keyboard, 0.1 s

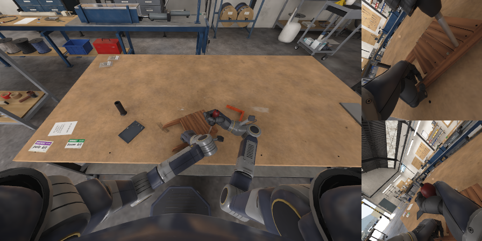R 104 476 341, -97 -1 -23, -23 -7 97, 0, tips 35 65 103, 20 38 68, 5 37 68, -9 32 63, -21 31 60. L 46 648 295, -17 98 -5, 30 0 -95, 1, tips 18 -35 106, 18 -59 108, 6 -43 74, -10 -40 66, -21 -39 60. Base. Head 0 55. Camera 699, 0 82 57, 100 0 0

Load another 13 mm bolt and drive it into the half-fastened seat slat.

L> x1
